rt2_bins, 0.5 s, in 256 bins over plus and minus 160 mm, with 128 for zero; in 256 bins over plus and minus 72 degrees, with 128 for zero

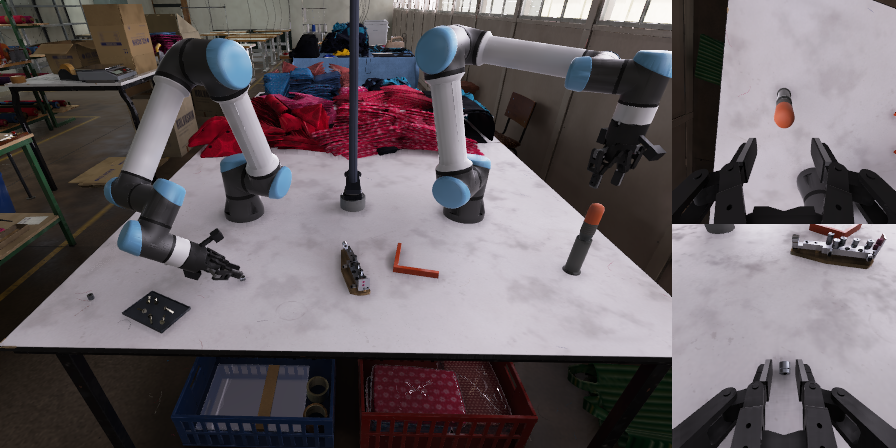R 469 -346 46, -38 65 -65, 86 50 0, 26. L 395 647 294, 0 0 -100, 26 -97 0, 60. Camera 1267 -17 686, -85 -3 -52, -3 100 -1

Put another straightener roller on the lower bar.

0 122 139 136 73 99 136 176 128 128 128 128 128 128 75
